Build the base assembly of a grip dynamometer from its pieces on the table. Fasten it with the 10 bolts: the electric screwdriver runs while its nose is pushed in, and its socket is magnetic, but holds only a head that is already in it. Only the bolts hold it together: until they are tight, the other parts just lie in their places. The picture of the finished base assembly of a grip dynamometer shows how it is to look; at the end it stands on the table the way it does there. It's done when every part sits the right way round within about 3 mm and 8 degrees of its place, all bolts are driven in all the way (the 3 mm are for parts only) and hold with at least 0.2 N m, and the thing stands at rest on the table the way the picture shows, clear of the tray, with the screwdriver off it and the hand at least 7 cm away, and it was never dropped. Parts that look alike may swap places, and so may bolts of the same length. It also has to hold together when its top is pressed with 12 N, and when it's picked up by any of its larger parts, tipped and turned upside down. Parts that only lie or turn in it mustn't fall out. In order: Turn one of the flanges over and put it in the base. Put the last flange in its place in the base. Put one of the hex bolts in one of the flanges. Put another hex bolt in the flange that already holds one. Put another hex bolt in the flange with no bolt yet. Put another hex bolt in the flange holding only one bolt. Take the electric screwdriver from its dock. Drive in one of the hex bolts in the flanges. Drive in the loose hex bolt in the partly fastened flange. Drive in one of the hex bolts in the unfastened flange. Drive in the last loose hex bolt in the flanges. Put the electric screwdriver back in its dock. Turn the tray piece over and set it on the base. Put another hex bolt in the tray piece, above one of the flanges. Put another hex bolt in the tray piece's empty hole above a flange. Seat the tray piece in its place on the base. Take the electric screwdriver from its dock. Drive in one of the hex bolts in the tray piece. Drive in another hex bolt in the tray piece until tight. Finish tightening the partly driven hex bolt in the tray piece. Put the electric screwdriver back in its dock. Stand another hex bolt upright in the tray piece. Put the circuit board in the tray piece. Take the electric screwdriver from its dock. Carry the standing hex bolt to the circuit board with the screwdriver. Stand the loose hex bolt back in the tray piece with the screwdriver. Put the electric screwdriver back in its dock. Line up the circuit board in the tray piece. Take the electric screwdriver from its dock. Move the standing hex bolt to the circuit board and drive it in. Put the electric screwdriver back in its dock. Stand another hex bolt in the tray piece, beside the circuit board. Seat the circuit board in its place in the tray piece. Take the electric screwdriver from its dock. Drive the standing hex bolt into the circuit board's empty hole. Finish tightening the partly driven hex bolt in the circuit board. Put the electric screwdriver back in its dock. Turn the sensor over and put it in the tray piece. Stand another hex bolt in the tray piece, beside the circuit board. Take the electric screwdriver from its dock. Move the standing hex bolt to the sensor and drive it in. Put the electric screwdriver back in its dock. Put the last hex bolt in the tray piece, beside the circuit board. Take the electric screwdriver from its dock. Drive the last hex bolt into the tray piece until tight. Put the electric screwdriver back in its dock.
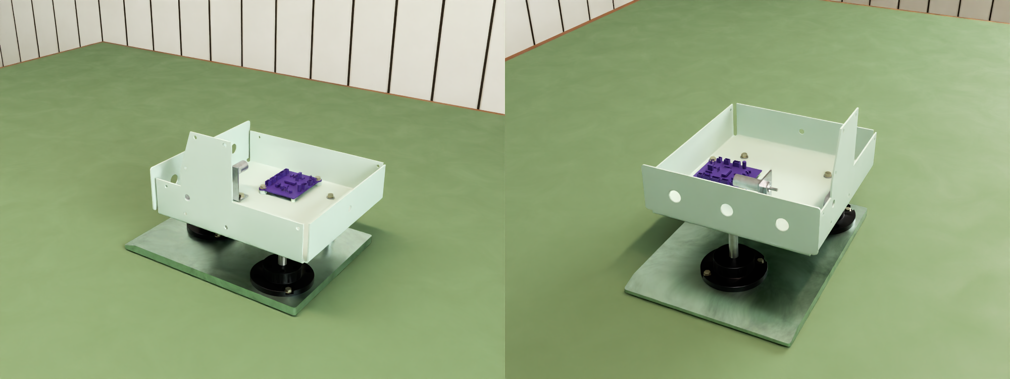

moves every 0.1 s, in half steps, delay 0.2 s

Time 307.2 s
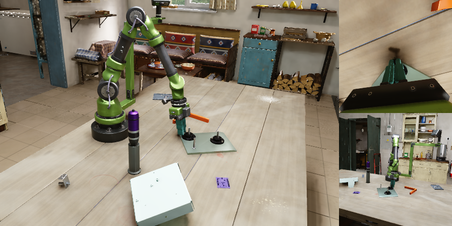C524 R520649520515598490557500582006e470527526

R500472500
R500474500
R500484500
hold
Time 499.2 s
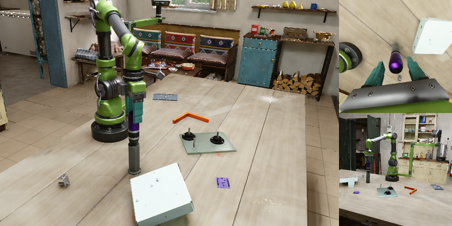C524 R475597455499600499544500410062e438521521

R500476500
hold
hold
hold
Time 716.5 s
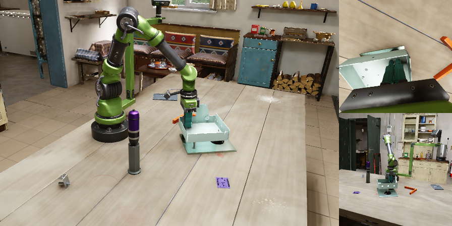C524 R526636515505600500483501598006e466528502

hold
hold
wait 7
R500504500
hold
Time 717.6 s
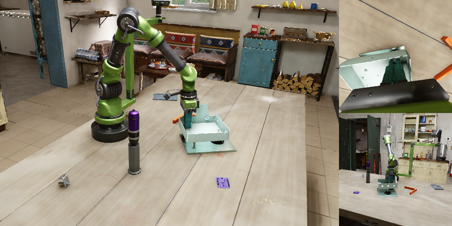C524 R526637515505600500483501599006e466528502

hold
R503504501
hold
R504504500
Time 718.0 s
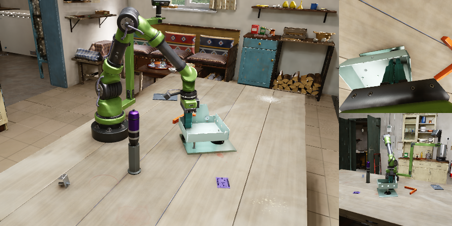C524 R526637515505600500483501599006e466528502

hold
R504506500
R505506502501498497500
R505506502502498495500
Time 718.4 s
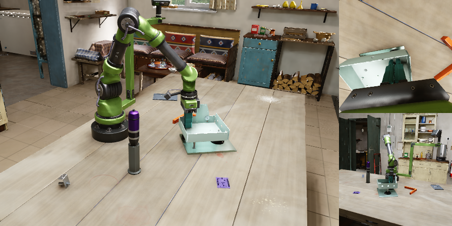C524 R526637515504600500483501599006e466528502

R503506501501500493500
R503506501501500493500
R503506501502500495500
R501504502502500495500
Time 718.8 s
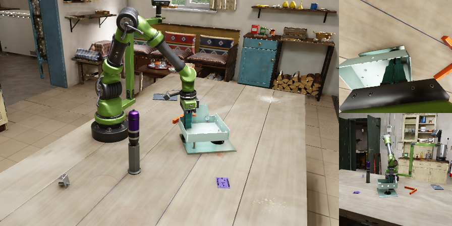C524 R526637515508600501483501598006e465528502

hold
hold
hold
hold
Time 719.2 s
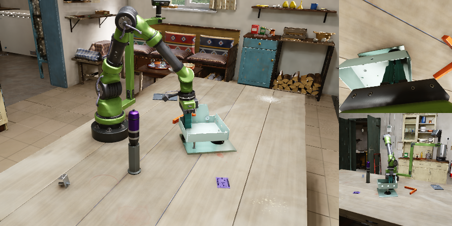C524 R526637515510599501483500599006e464527502

hold
hold
hold
hold
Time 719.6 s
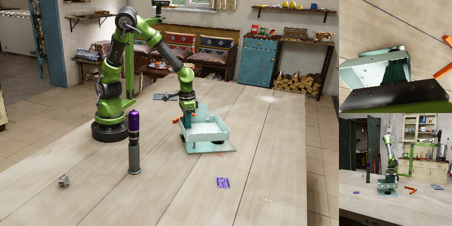C524 R526637515510599501483500599006e464527502

hold
R500504500500500496500
R500504500501500493500
R500504500502500490500
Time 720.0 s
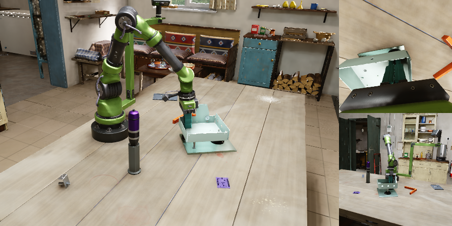C524 R526637515512599502483501599006e464527502

R500504500500500491514
R500504500500500496504
R500498500
R500484500
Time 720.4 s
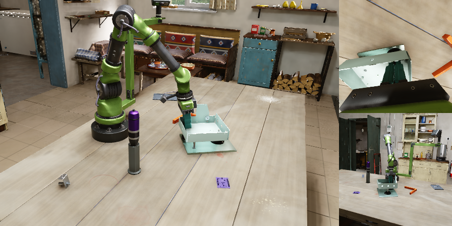C524 R526637515516599502483501599011e462526503

R500474500499498498504
R500472500
R500480500500500500500
hold
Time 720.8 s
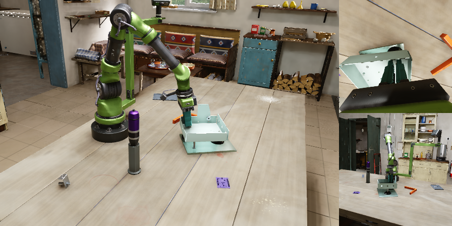C524 R526633515517599502482501598010e458525506

hold
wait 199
R500498500
R500480500
R501456502503500501500
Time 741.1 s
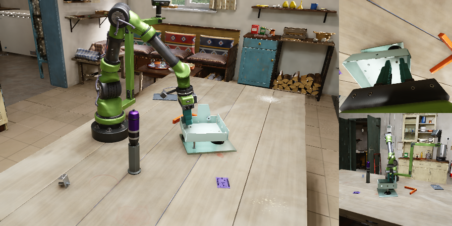C524 R526632515517599502482501598024e458524506

R508432508513500505500
R517414514527498512500
R527402521539498516500
R532398528546498520505
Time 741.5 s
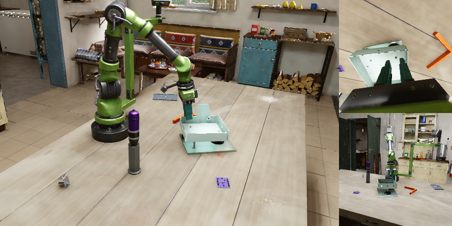C524 R527621516514599508483494598024e453523509

R545412533541498528500
R558434534528498536500
R563476529504496544500
R558514523479494548505
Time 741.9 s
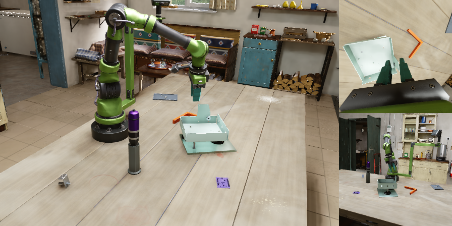C524 R535601521497593536485464592024e464529496

R544538516462492547505
R529544507454490544505
R520540502452490540497
R519534503457490536500
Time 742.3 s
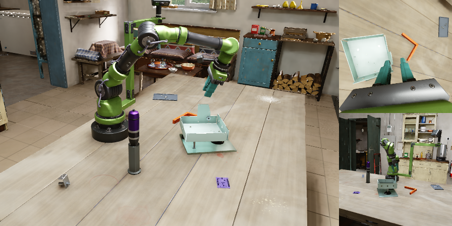C524 R545604525465591520491476597029e493545501

R508530503471494523500
R496528502486498513500
R492518497493498505500
hold
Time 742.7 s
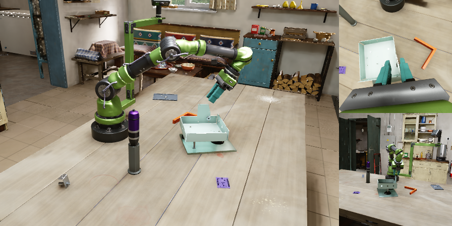C524 R548610525445583495489499599026e504555513

hold
hold
hold
hold
hold
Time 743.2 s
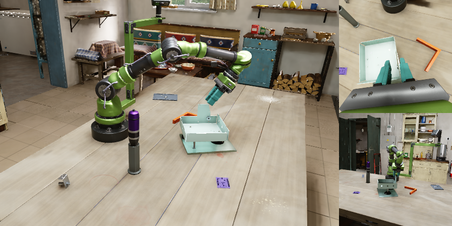C524 R547612525444582493488501599026e504555513

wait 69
R500500500500500500503
R496508500
R487520499500502500496
R480530498
R476532500500500500491
R476532500500500500500e491496474
R478532499
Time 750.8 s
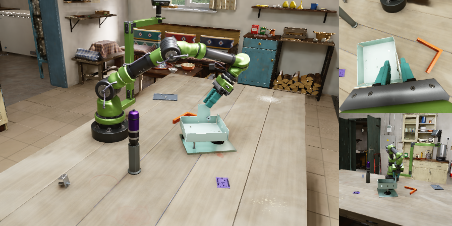C524 R543618525444582493489500599021e502553509

R478534499
R476534500500500500496
R478532499
R480530498
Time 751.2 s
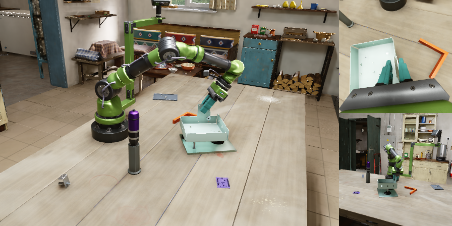C524 R539624525444582493489500599016e501553505

R486520497500502500500
R493508499
hold
R501500502500500500484
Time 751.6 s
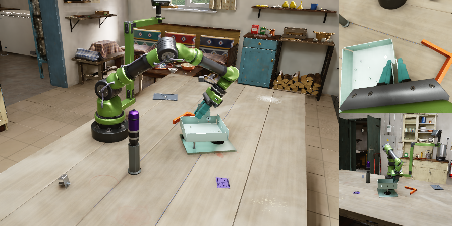C524 R535629525444582494490500599016e500553503

hold
R500500500
hold
hold
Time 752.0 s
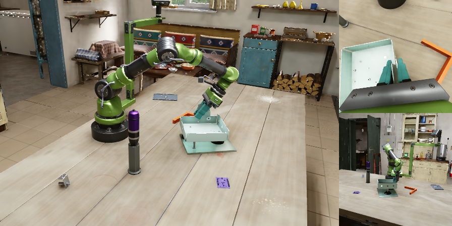C524 R535629525444582494490500599014e500553503

hold
hold
hold
hold
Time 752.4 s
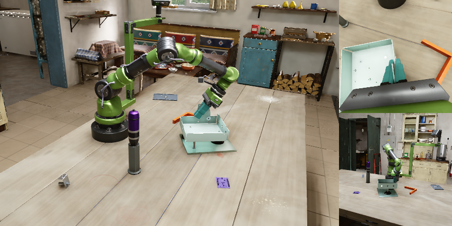C524 R535629525444582494490500599006e500553503

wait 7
R500492500
R500484500
R497480499500496500500
R495478498497492499500
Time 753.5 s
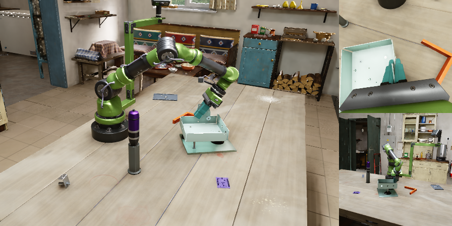C524 R535628525444582495490499599006e500552502

R495484498496490500500
R495490498496490500500
R496494500496494500500
hold
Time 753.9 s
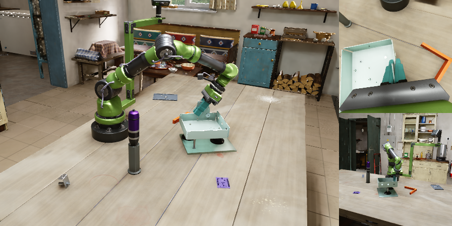C524 R534625525444582491483499599006e498550504

hold
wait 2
R501498497496500500500
hold
hold
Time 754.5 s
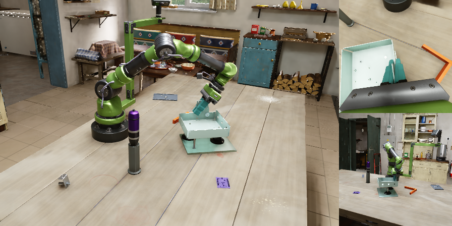C524 R534625525444582490482500598006e498550504

hold
hold
hold
hold
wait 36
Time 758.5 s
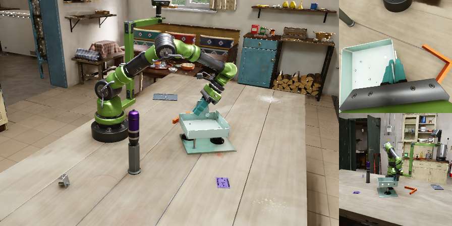C524 R534625525444582490482500598006e498550504

hold
hold
hold
hold
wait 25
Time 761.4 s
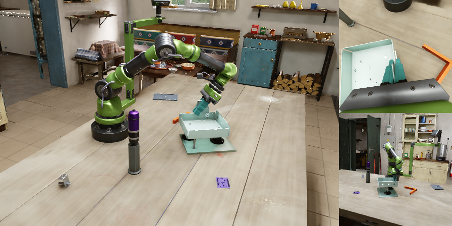C524 R534625525444582490482500598006e498550504

hold
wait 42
R500502500
R502512499497502497500
R502514499
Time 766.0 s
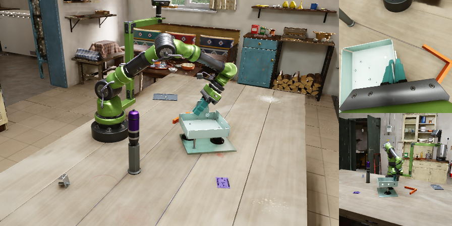C524 R534626525444582490482500598006e498550504

R502510499
R500506500
R500504500
R500500500496500500500
